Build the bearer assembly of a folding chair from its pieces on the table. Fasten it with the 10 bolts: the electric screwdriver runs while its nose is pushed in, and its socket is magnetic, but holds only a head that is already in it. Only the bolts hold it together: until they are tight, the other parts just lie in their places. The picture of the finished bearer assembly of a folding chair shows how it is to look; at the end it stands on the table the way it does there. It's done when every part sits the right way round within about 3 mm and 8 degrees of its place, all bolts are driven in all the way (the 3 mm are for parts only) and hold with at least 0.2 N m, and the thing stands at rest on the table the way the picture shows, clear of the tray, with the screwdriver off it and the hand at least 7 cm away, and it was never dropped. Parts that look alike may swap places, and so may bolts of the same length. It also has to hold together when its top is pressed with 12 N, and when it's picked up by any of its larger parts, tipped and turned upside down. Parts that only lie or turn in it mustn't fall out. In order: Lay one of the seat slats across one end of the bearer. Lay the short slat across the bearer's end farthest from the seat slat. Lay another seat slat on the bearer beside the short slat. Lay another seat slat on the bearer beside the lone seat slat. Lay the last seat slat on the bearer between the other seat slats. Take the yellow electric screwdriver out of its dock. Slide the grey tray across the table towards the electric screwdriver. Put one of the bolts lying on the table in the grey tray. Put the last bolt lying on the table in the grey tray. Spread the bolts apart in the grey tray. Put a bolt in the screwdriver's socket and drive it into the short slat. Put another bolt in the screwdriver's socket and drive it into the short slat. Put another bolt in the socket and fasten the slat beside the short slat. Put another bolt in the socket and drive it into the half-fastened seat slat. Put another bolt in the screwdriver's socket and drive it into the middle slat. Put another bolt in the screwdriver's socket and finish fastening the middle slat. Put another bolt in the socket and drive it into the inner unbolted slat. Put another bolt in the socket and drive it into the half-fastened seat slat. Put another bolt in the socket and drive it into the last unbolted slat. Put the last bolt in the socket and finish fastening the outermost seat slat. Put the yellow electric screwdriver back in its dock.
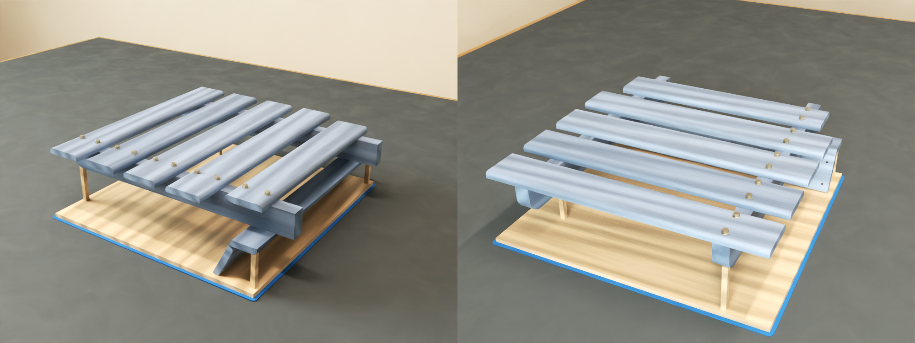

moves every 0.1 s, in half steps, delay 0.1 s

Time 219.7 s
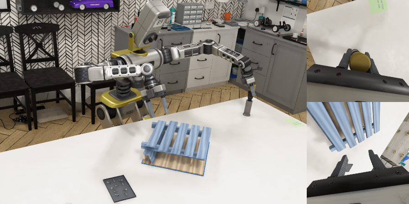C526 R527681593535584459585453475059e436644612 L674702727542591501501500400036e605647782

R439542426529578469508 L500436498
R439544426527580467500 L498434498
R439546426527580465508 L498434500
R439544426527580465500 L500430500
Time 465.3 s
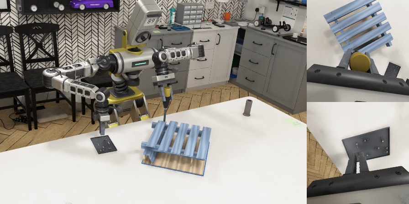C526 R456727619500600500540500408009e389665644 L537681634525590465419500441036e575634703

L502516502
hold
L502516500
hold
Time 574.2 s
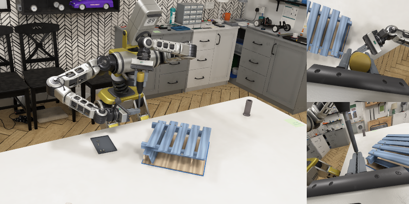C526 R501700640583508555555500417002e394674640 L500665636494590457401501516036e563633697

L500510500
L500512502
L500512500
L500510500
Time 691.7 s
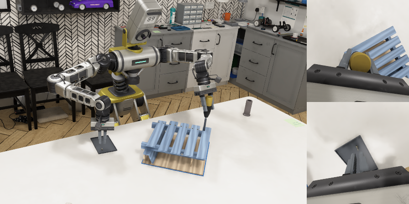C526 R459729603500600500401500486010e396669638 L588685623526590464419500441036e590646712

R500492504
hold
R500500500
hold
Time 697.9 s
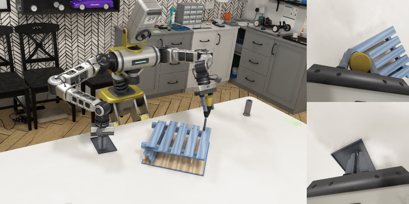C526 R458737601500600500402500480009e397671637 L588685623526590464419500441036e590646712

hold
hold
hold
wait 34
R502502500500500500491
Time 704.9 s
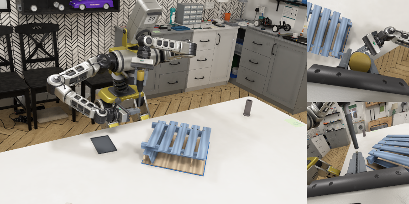C526 R501700640583507555556500417002e395672639 L500663635494590457401501516036e563630697

hold
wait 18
L500500504
L498502506
L498504506
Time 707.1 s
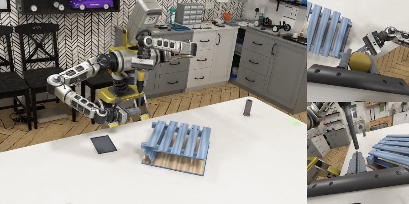C526 R501700640583507555556500417002e395672639 L500663635494590457401501516036e563630697

L500504504
L500504502
L500502500
L498504500
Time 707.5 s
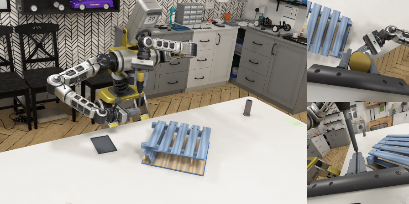C526 R501700640583507555556500417002e395672639 L500664636494590457401501516036e563631697

L498504500
L500506500
L500508500
R500496500 L500510500
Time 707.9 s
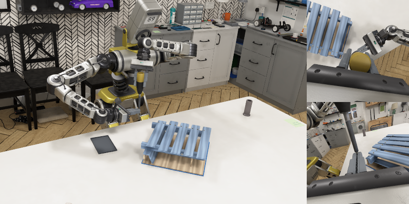C526 R501700640583508555556500417002e395672639 L500665636494590457401501516036e563631697

L500510500
L500510500
hold
L500508500500502500500
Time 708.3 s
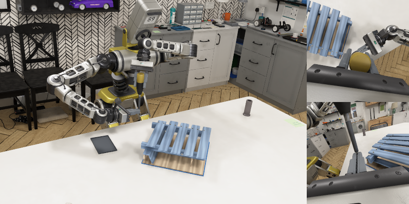C526 R501701640583508555556500417002e395671639 L500666636494590457401501516036e564632697

hold
hold
hold
L500504502500500500500
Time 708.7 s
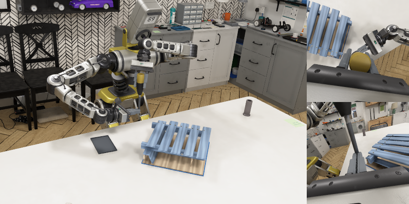C526 R501700640583508555555500417002e395671639 L500666636493590457401501516036e564632697

L500500502
L500498500
L500498500
hold
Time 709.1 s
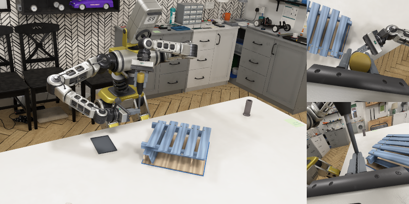C526 R501700640583508555556500417002e395671639 L500666636493590456401500516036e564632697

hold
hold
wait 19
R500500500500500500514
R500500500500500500510
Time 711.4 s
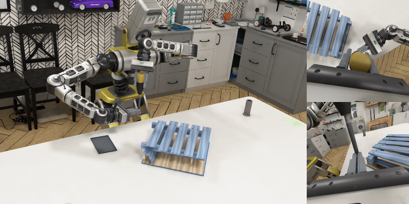C526 R501700640583508555556500417004e395671639 L500666636493590456401501516036e564632697

L498498500
hold
hold
hold
L500496500
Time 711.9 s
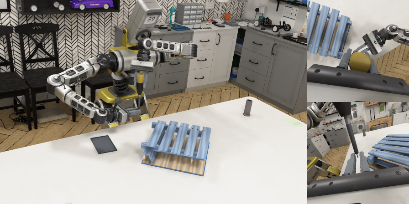C526 R501700640583508555556500417012e395671639 L500666636494590457401501516036e564632697

hold
R496500498 L502490500
R484500489 L508476500500498500500
R469500479 L522468497500494500500
R459500474496500500500 L554474490500486500500
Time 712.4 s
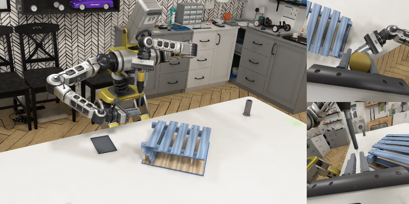C526 R499700638583508555556500417012e394671640 L501663636494590457401501515036e564631697

R455498468492500502503 L585488485500480500500
R453494462484502507500 L605502484500476500500
R450492458472502513507 L609510484500474500500
R446488452457502520500 L607512484500474500500
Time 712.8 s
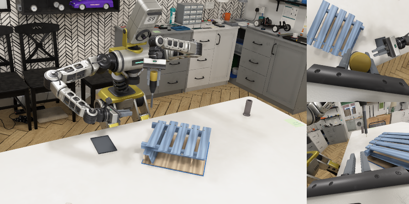C526 R489699631583515553555494416020e391667642 L519662633500590456400500500036e571631701

R446486446445502524506 L609514484500474500500
R450484446439500526500 L609512484500474500500
R456482450439498528505 L609510482500474498500
R458480452441494530500 L607512482500474498500
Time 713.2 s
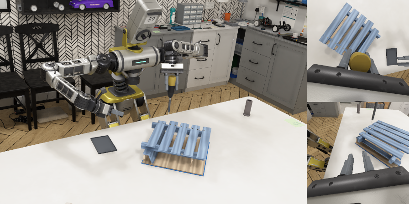C526 R478696620578549540557472423031e385658647 L542665629508590457402500481036e580634707

R456478450441494530506 L607514482500474500500
R456478450441492532500 L609512482500474500500
R456478450441490534505 L609510484500474500500
R456478450443488536500 L610512486500474500500
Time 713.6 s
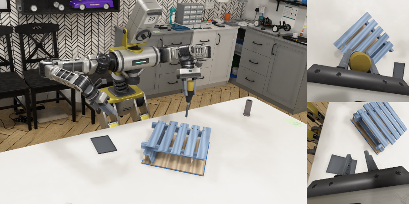C526 R469692609561578515570457443042e383655650 L566668625517590460407501463036e585637710

R456476450445488536506 L608514486498474500500
R454476448447488538500 L600516486498476498500
R452474448447488540505 L588518487500478498500
R452472448450486544500 L562522490500484500500
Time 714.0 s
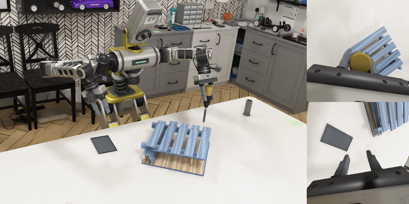C526 R459687598537592485585460467053e384655650 L588671622524590463416501446036e587639711

R454470450452486544504 L538524495500490500500
R458472456457488540500 L516520497
R465476463465492533500 L504514498
R473482473475494527500 L498510500
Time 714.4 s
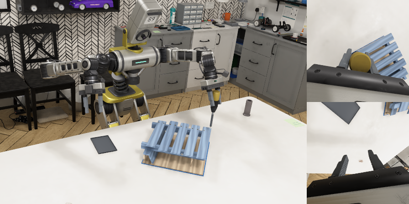C526 R450681588512589457597480486057e385656648 L595676621526590465419501441036e587642710

R481486481481496521503 L500506500
R487490486488496512500
R492494492492498508500
R494498494
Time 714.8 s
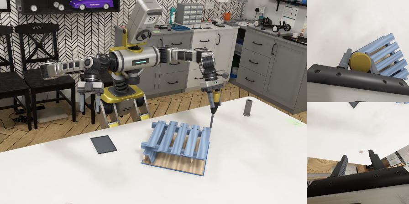C526 R446678584503585447599491491060e386656647 L596678620526590465419501441036e587643710

R498500496498500504500
hold
hold
hold
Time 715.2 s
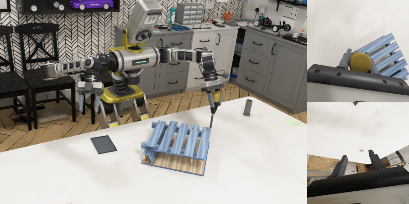C526 R446678584500584445599494491060e386657646 L595678620526590465419501441036e587643710

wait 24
L496504502
L494510504
L496514504
L498514502
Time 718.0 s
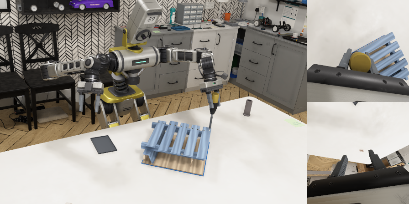C526 R446678584500584445599494491060e386657646 L595679621526590465419501441036e588643711

L498512500
L498510500
R500500500 L500514500
hold
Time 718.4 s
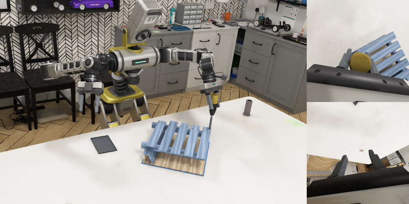C526 R446678584501584445599493491060e386657646 L594681621527590465419501441036e589644711

L500512498
L500512498
L500504500
L500506500
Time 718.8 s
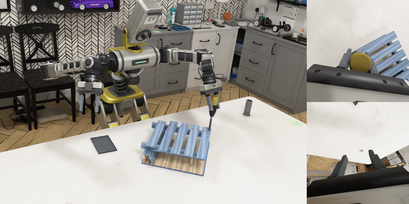C526 R446678584500584445599494491060e386657646 L595682621526590465419500441036e589645711

L500508500
L500510500
L500510500
L502512500
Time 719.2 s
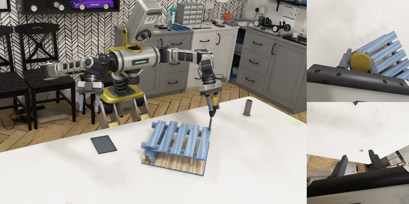C526 R446678584501584445599493491060e386657646 L594683621526590465419501441036e589645711

hold
hold
hold
hold
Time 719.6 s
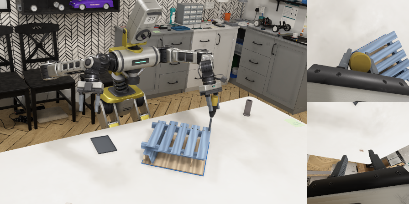C526 R446678584501584445599493491060e386657646 L594683621526590465419500441036e589645711

hold
L500510500
L500512500
hold
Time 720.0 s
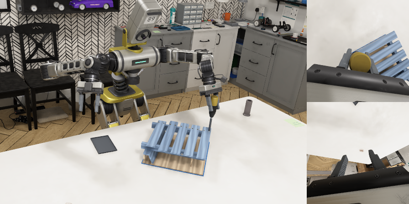C526 R446678584501584445599494491060e386657646 L594683621526590465419500441036e589645711

hold
L502512500
hold
hold
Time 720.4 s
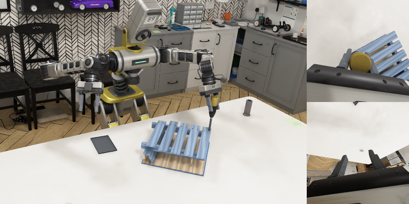C526 R446678584501584445599493491060e386657646 L594684621526590465419500441036e589646711

L500512500
L500514500
hold
hold
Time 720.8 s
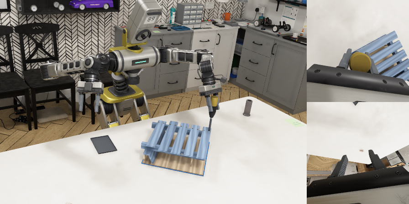C526 R446678584501584445599493491060e386657646 L594684621526590465419501441036e589646711

hold
hold
L502514500
hold
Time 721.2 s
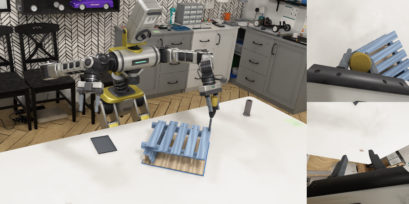C526 R446678584501584445599493491060e386657646 L594684621526590465419501441036e589646711

hold
hold
hold
L500514500
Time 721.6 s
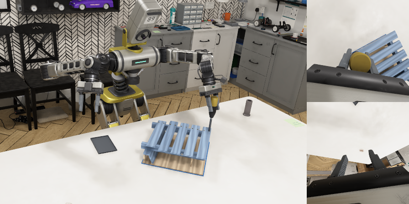C526 R446678584501584445599493491060e386657646 L594684621526590464419500441036e589646711

hold
hold
L502514500
hold
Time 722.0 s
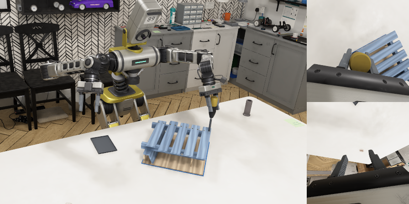C526 R446678584501584445599493491060e386657646 L594684621526590464419501441036e589646711

hold
L502514500
hold
hold
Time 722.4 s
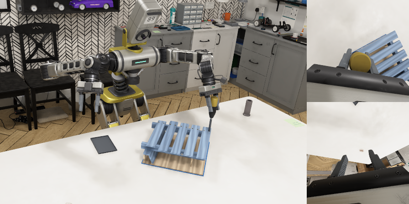C526 R446678584501584445599493491060e386657646 L594684621526590464419500441036e589646711

L502514500
hold
L502516500
hold
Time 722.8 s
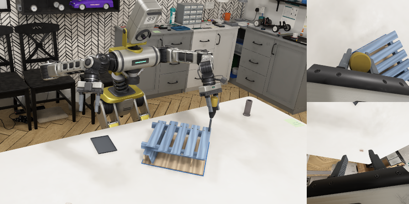C526 R446678584501584445599493491060e386657646 L594684621526590464419500441036e589646711

hold
hold
hold
hold
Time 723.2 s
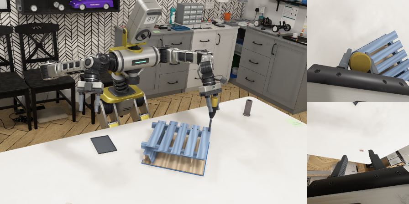C526 R446678584501584445599493491060e386657646 L594685621526590464419500441036e589646711

hold
hold
hold
hold
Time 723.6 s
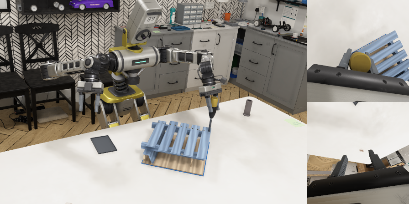C526 R446678584501584445599493491060e386657646 L594685621526590464419500441036e589646711

hold
hold
hold
L500514500
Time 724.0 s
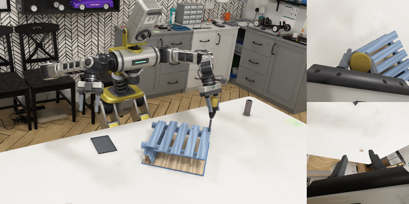C526 R446678584501584445599493491060e386657646 L594685621526590464419500441036e589646711

hold
L500514498
hold
hold
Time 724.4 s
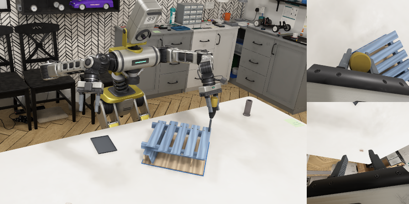C526 R446678584501584445599493491060e386657646 L594685621526590465419500441036e589646711

hold
hold
hold
L500516500
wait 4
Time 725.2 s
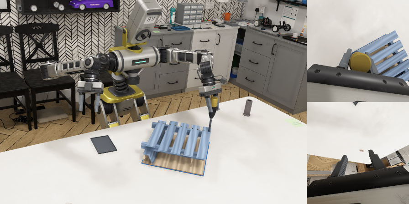C526 R446678584501584445599493491060e386657646 L594685621527590464419501441036e589646711

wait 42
L502514500
L502510500
L502504500
L500500500
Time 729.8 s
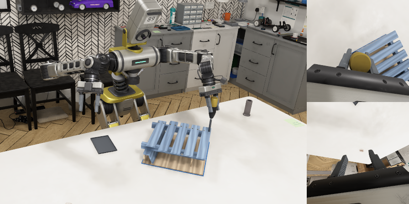C526 R446678584501584445599493491060e386657646 L594685621526590464419500441036e589646711

L500496500
L500490500
L500482500
L500470500
